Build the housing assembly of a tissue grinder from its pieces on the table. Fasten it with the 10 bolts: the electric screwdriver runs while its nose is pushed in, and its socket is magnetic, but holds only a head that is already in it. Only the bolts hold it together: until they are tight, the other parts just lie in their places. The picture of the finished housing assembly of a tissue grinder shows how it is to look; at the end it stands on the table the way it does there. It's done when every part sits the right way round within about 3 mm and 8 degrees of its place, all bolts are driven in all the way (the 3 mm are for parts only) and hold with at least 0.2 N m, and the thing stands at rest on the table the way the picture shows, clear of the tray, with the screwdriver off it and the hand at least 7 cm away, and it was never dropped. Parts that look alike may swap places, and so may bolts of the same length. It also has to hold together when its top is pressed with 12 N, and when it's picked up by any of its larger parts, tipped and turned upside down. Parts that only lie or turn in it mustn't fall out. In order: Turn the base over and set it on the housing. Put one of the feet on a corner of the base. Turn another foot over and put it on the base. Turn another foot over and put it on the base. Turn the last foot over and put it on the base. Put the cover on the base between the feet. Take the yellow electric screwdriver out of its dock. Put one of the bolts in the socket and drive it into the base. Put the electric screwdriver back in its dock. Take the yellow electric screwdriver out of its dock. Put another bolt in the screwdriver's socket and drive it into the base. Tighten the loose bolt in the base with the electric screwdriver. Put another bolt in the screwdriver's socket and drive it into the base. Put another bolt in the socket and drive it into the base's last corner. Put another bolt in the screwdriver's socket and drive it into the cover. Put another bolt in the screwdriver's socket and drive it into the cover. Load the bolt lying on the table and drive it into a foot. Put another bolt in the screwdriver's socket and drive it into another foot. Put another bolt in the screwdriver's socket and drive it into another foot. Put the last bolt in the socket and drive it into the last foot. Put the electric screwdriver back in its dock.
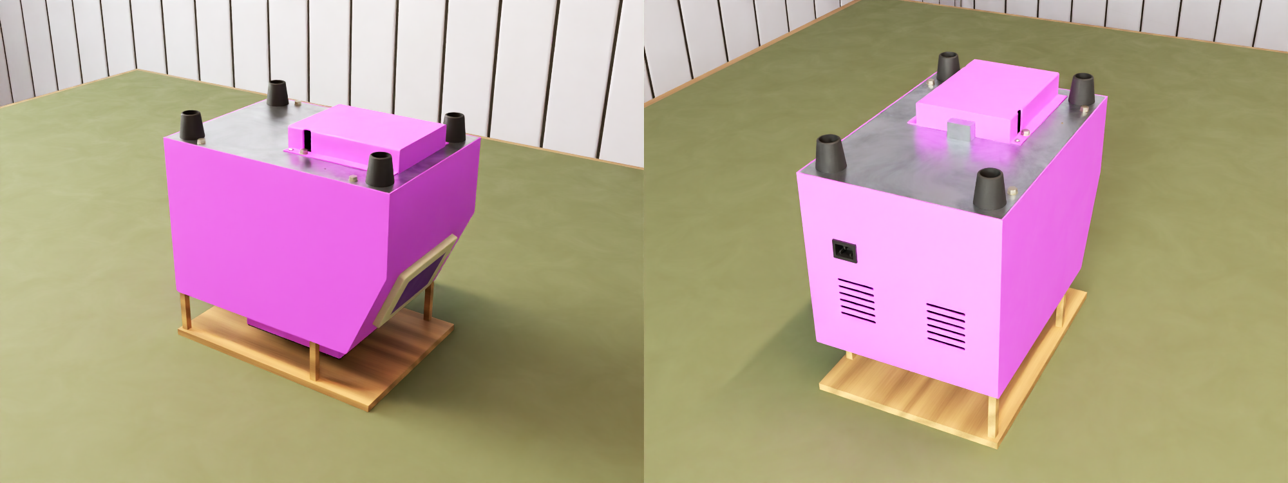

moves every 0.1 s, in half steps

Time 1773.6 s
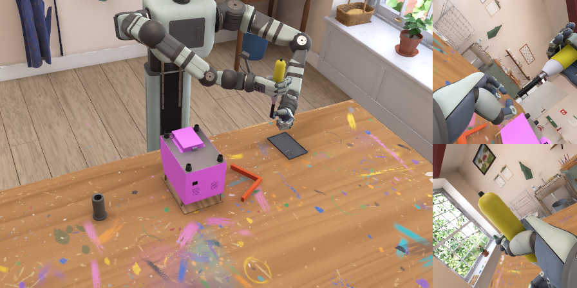C539 R574712592592494539539500408000t511547597i517538603m504533600r490535600e459687610 L566752591421478443442500581006t515474591i515447591m505463562r492466555e598727692

hold
hold
hold
hold
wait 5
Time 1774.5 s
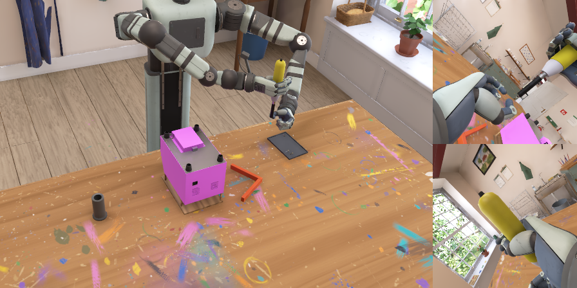C539 R574712592592494539539500408000t511547597i517538603m504533600r490535600e459687610 L566752591421478443442500581006t515474591i515447591m505463562r492466555e598727692

hold
hold
hold
hold
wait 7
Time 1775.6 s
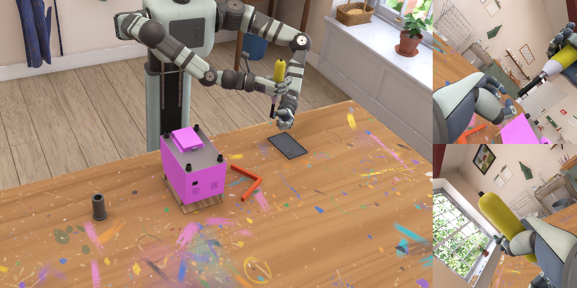C539 R574712592592494539539500408000t511547597i517538603m504533600r490535600e459687610 L566752591421478443442500581006t515474591i515447591m505463562r492466555e598727692

hold
hold
hold
hold
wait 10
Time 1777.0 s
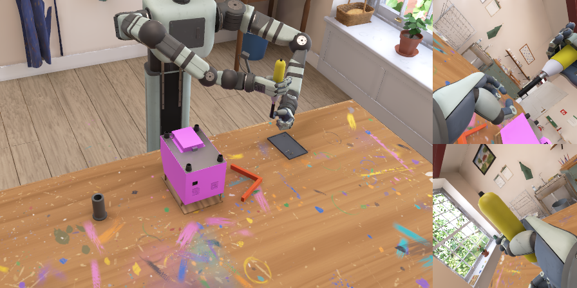C539 R574712592592494539539500408000t511547597i517538603m504533600r490535600e459687610 L566752591421478443442500581006t515474591i515447591m505463562r492466555e598727692

hold
hold
hold
hold
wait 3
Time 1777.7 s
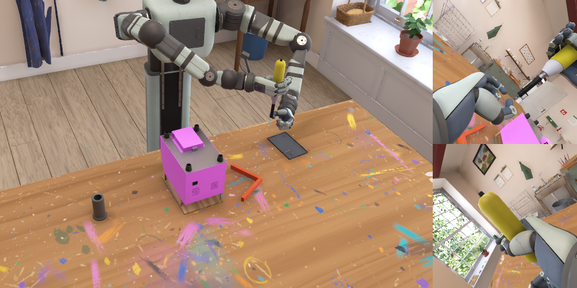C539 R574712592592494539539500408000t511547597i517538603m504533600r490535600e459687610 L566752591421478443442500581006t515474591i515447591m505463562r492466555e598727692

hold
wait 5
R492496499
R483496492
R468498479
